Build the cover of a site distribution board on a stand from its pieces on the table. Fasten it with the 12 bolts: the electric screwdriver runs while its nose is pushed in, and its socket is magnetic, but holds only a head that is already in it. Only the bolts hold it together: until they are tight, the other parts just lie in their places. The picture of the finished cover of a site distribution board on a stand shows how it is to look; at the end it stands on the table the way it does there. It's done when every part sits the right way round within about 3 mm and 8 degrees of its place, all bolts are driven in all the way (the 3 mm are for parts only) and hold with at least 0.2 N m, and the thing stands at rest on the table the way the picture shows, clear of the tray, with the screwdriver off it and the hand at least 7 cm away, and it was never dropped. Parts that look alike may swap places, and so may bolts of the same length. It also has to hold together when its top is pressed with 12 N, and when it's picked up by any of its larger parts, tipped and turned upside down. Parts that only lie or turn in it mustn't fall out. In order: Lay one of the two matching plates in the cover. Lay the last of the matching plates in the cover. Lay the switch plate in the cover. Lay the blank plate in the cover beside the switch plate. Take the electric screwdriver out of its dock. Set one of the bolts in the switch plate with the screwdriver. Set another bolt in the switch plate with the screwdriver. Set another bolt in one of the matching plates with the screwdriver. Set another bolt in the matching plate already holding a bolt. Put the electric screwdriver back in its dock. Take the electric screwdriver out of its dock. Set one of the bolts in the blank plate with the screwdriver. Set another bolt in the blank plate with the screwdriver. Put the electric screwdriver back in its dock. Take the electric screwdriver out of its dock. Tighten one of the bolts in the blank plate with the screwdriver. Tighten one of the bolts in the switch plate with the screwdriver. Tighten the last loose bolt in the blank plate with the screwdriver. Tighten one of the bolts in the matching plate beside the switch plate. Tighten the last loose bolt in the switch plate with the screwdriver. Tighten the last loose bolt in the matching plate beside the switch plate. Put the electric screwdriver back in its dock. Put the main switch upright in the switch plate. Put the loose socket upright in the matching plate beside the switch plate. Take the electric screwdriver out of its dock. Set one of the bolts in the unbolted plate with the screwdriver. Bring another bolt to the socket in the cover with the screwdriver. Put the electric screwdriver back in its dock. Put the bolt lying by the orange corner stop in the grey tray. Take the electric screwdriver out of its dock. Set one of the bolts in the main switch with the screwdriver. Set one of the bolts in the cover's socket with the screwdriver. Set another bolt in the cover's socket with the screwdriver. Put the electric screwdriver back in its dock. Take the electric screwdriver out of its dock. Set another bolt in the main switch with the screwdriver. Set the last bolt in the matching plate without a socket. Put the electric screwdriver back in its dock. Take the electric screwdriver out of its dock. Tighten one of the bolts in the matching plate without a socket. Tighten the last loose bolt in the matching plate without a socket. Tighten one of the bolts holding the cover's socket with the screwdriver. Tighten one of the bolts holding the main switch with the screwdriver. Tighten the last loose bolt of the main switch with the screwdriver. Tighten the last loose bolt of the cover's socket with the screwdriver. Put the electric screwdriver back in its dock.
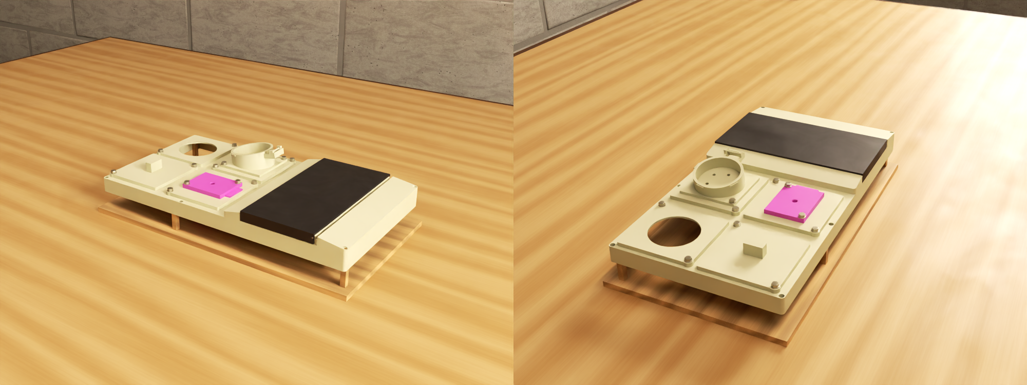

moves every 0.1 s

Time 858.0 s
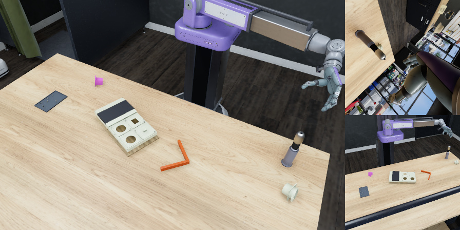C545 R635674450415527454553534422093t515490622i521604619m504605623r487606619l472601599e647648510

B477453500
B474448500
B471442500
B470439500
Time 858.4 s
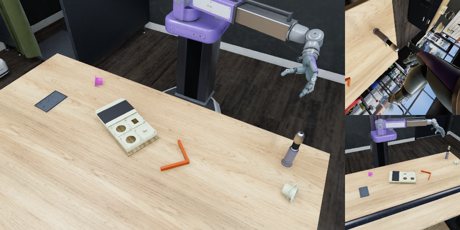C545 R620674472415527454553534422093t515490622i521604619m504605623r487606619l472601599e632648530

B470439501
B469438501
B469437500
B470438500
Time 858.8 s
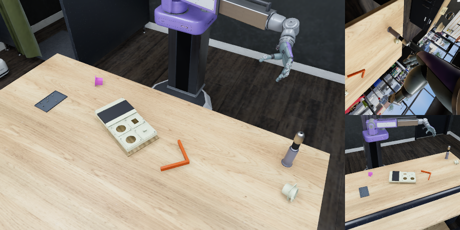C545 R603674496415527454553534422093t515490622i521604619m504605623r487606619l472601599e615649555

B471441500
B472445500
B474449500
B477454500
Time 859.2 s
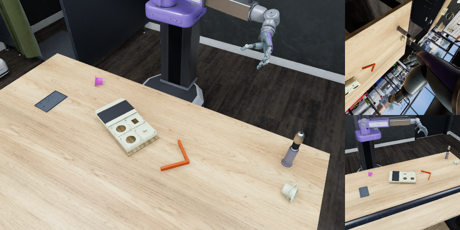C545 R588674518415527454553534422093t515490622i521604619m504605623r487606619l472601599e600649577

B481461500
B484467500
B487474500
B491482500
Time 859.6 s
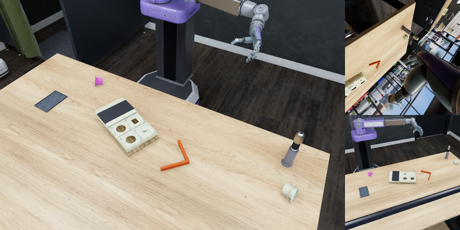C545 R580674530415527454553534422093t515490622i521604619m504605623r487606619l472601599e590649590

B495491500
hold
hold
hold
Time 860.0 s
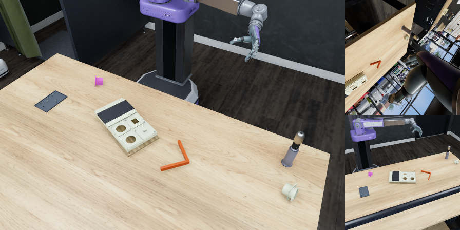C545 R579674531415527454553534422093t515490622i521604619m504605623r487606619l472601599e589649592

hold
hold
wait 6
Ri499500500m500493501r500498501
Ri497500500m500469498r500481503l500492504
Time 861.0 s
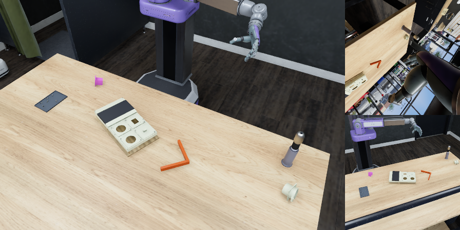C545 R579674531415527454553534422093t515490622i521604619m504603623r487605619l472601599e589649592

Ri495500500m501450485r501452495l503467507
Rm502447472r503435470l507443492
Rm501465472r503451462l509444471
Rr503476469l508468471
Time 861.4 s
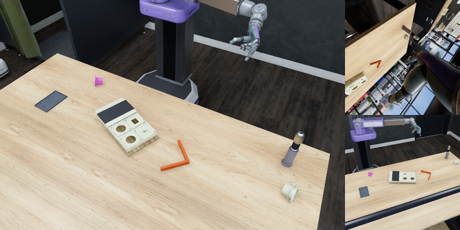C545 R579674531415527454553534422068t515490622i516604618m505543599r490538597l478544593e589649592

Rm501494492r501493483l504489479
Rm501497493r501498493l502497491
R498499501r500499495
R495500501500500499500m500499496l501499498
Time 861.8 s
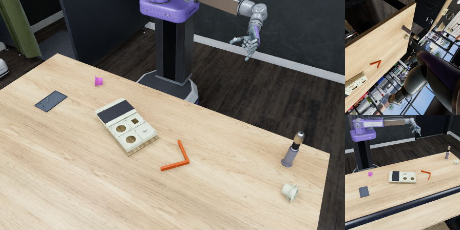C545 R579674531415527454553534422065t515490622i516604618m506537588r491532580l481533572e589649592

R489501502501501497500t500501500i499499500l501500498
R480503504501502494500l501500499
R470506506502503492500t500502500i500499500
R460508507502504489500t500503501i500498501r500500499
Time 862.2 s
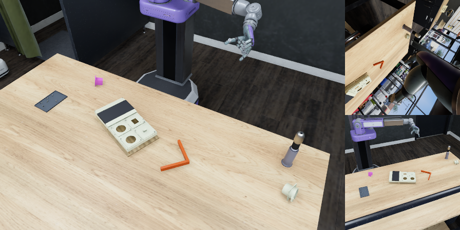C545 R571676532416534457553531421063t515492622i515603619m506537587r491531579l481532571e581648593

R453509506503505487500t500509501i500493502m500499498r500499497l501500498
R448509507503505487500t500516502i500486504m500498496r500499496l502499496
R447510508504505486500t501519501i501483503m500498496r500499496
R448510508504505486500t501523499i501478502m500498496r500499496l502499496
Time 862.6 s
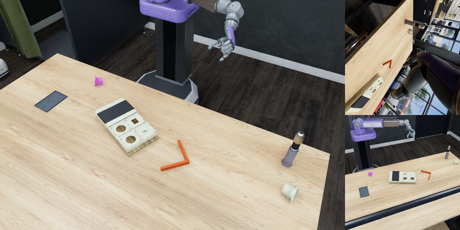C545 R550681535422552464553525419041t515507624i516589622m506535583r491531575l482531567e559647595

R449511508503505486500t500491498i500508498m500501503r500501502l500501502
R449512509503506486500r500501503l500501502
R449512511504506486500t499494499i499505500m500502504l500500504
R450512511504505486500t500500499i500498500l500501502
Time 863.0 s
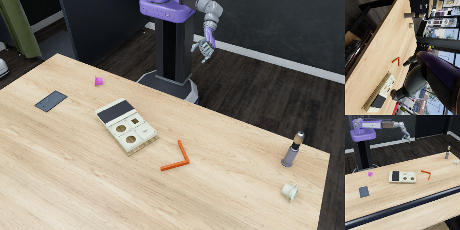C545 R529687539432568473551518416048t515502622i515594621m506536586r491531577l482532568e535647597

R449512511503505486500t500501500i500503500l500501502
R447513510503505486500t500495500i500504499
R446513509503505486500t500498500i500501500
R446513510504505486500l500500501
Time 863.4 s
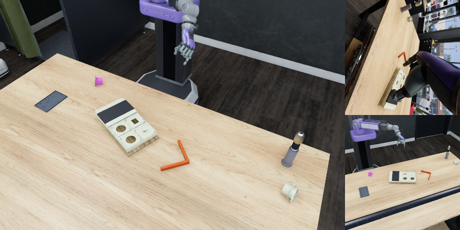C545 R508694544447582481548511413048t515502622i515594621m506536586r491531578l482532570e511649600

R447513511504505487500t500502500i500501500
R448512510503505487500i500499500
R447511510503506486500t500503500i500497501
R447511509503506486500t500512500i500488502m500499498r500499497l501500498
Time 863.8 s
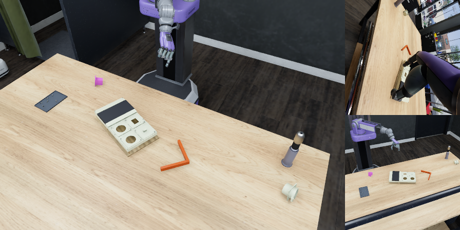C545 R486700548464592489543506410046t515504622i515592622m506536586r491531578l482532570e487651603

R448511509503505486500t501520499i501480502m500498496r500499496l502499496
R449511510504505487500t502528495i502472499m500498496r500499496
R449510512504505487500t501516497i501483499m500498496r500499496l502499496
R449510511503505486500t499485501i499515499m500502504r500501503l500501502
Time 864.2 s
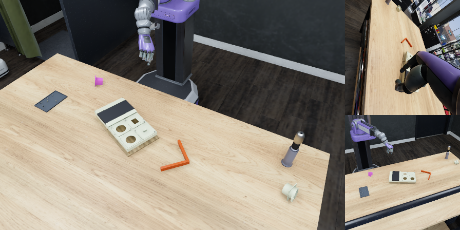C545 R465705553483598496537502407005t517530619i517565622m506534582r492530574l483531565e464655604

R447511511503505486500t499485503i498516501r500501503l499502505
R447513511504505487500t499485502i499514500m500501503
R446513512504505487500t499495500i499503500m500501501r500500501
R445513512503506486500t500497500l500500501
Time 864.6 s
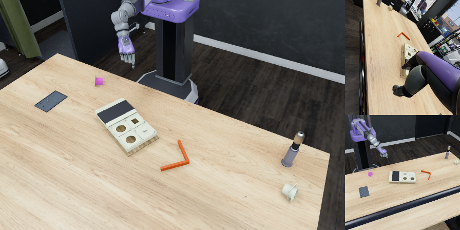C545 R443710557504600501531500405032t515512622i515583623m506536586r492531578l482533570e439660606

R446513511503506486500t500501500l500500501
R447512510504505486500t500503500i500499500
R448513509504505486500t501509499i501493500m500499498r500499497l501499499
R448513508503505487500t501517497i501484500m500498496r500499496l501499496
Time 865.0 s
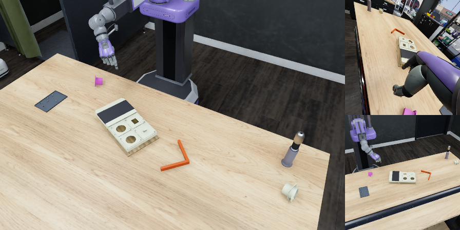C545 R421716561525597504523498403029t515515622i515581623m506536586r492531578l482532570e413667607

R448514508503505487500t501517497i501483499m500498496r500499496l502499496
R448515509504505487500t501517496i502481497m500498496r500499496l502499496
R450517510504504488500t499490502i499509500m500501504r500501503l500501502
R454520509503504490500r500501503l500500504
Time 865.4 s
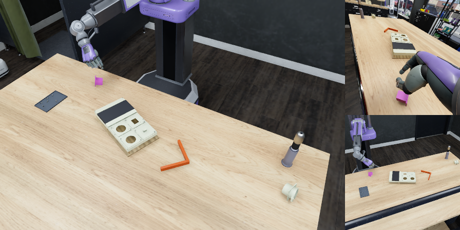C545 R400722565544590507516499401003t516531619i517564622m506534583r492530575l483531566e387676607

R459523507502503492500m500501503
R469524506501502495500m500501501l500501502
R478521505i500502500
R487516505t500499500
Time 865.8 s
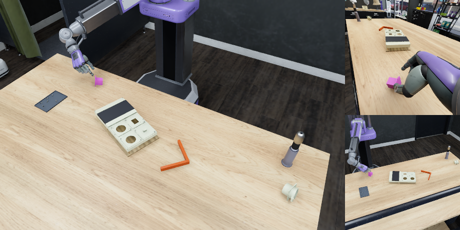C545 R386732567552585506513500401025t515517622i515578623m506536587r492531578l483532569e372686608

R493510503500500500500l500501502
R497505502
Rl500500501
hold
hold
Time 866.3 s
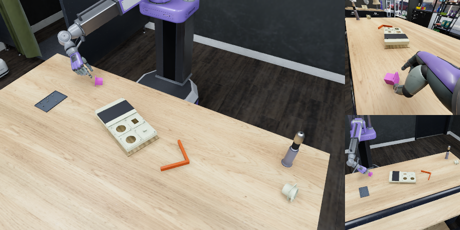C545 R384735568552585506513500401026t515517622i515578623m506536587r492531578l482532570e370689609

hold
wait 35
R500498501
R500495501
R500491501
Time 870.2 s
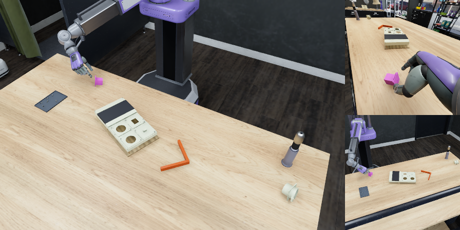C545 R384734568552585506513500401026t515517622i515578623m506536587r492531578l482532570e370688609

R500487501
R500484501
R500482501
R500482500
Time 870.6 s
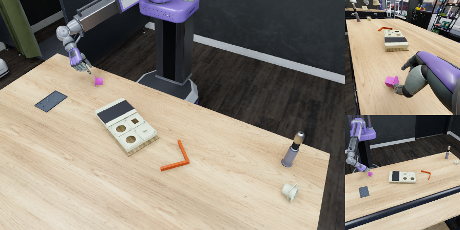C545 R384728568552585506513500401026t515517622i515578623m506536587r492531578l482532570e370683609

R500486500
R500490501
hold
R500498501
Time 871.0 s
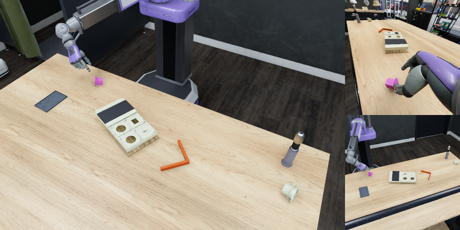C545 R384724568552585506513500401026t515517622i515578623m506536587r492531578l482532570e370680609

hold
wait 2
B500493500
B500478500
B500463499
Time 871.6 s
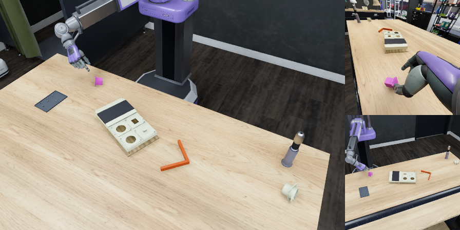C545 R381724569551586507513500401026t515517622i515578623m506536587r492531578l482532570e367680611

B500455499
B500456499
B500465500
B500480500
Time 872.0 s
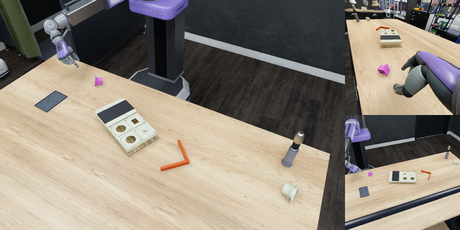C545 R364725579552585506512500401026t515517622i515578623m506536587r492531578l482532570e351680620

hold
hold
hold
hold
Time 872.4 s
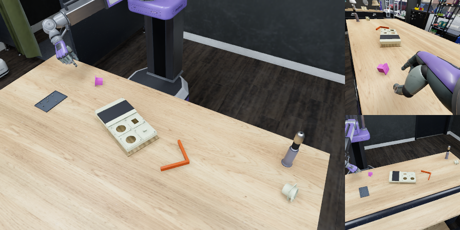C545 R363724579552585506512500401026t515517622i515578623m506536587r492531578l482532570e349680620

hold
hold
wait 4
R501500500
R504502498500500498500
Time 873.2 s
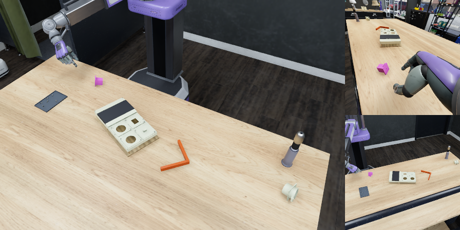C545 R363725579552585506512500401026t515517622i515578623m506536587r492531578l482532570e349680620

R509505495500499496500
R515509491501499494500
R521513486502498491500t500499500i500501500
R526518482502498489500
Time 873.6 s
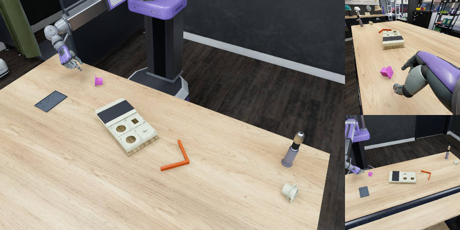C545 R371729574561579509515500401026t515516622i515578623m506536587r492531578l482532570e351686616

R528521481501498488500i500502500
R527519484501498489500t500499500
R521514488501498491500
R514508492501499494500
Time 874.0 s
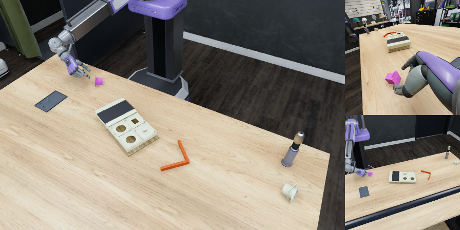C545 R381737568571569513518500402028t515516622i515580623m506536587r492531578l482532570e354697607

R508504496500500496500
hold
R501499501
hold
hold
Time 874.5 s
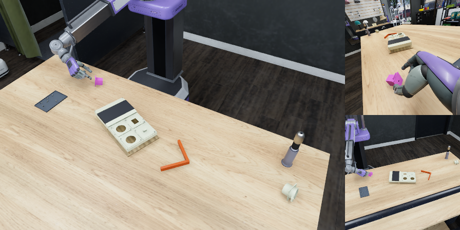C545 R383737567573567513517500402028t515516622i515580623m506536587r492531578l482532570e355700606

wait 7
R501500501
R504502500
R508506500
R513510501
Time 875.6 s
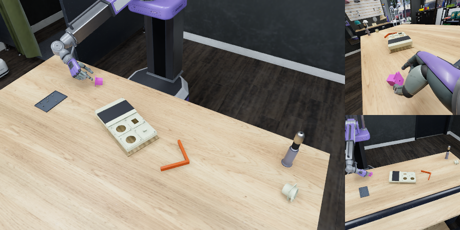C545 R385739567573567513517500402028t515516622i515580623m506536587r492531578l482532570e357701606

R516512501
R516512501
R514511502
R513510504
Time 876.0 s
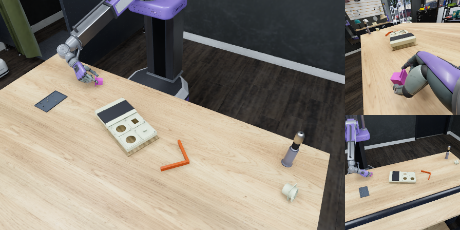C545 R391745567573567513517500402028t515516622i515580623m506536587r492531578l482532570e362706606

R510508503
R507505501
R505503501
hold
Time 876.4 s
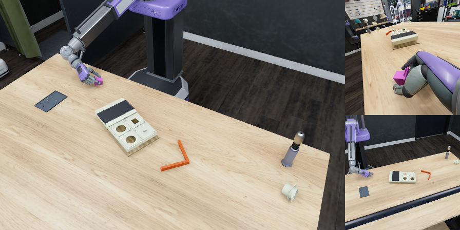C545 R394747568573567513517500402028t515516622i515580623m506536587r492531578l482532570e365708607

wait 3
Rt500501500
Rt500505500i500497500
Ri500493500
Rt500503500i500491500
Ri500497500
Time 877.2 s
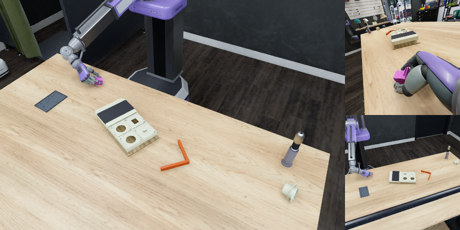C545 R394747568573567513517500402020t515520622i515574623m506536587r492531578l482532570e366708607

Ri500497500
Rt500502500
Rt500504500
Rt500501500i500497500
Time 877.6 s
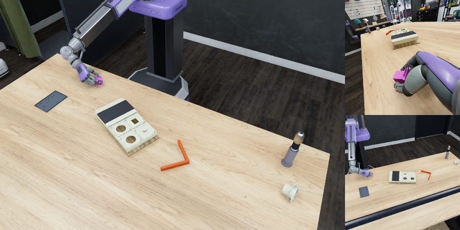C545 R394747568573567513517500402017t515522622i515571623m506536587r492531578l482532570e366708607

Rt500503499i500493499m500500499r500500499
Rt500501500i500498500m500500501r499500500
Rt500504500
Rt500503500i500497500m499500500r500500499
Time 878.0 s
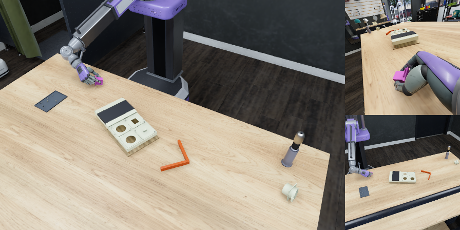C545 R394747568573567513517500402014t515524622i515569623m506536587r491531578l482532570e366708607

Rt501507498i501491498m500499497r500499496l501500498
Ri501490498m500498496l501499496
Rt501511497i501490498m501498496r500499496l502499496
Rt501511497m500498496r500499496l502499496
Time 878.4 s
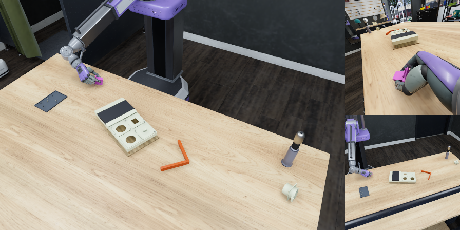C545 R394747568573567513517500402008t515526621i516564622m506535583r491530575l483531566e366708607

Rt501512497i501491498m500498496r500499496l502500496
Rt501512497i502489498m500499496r500499496l501499496
Rm500499496r500499496l501499496
Rm500499496r500499496l500500497
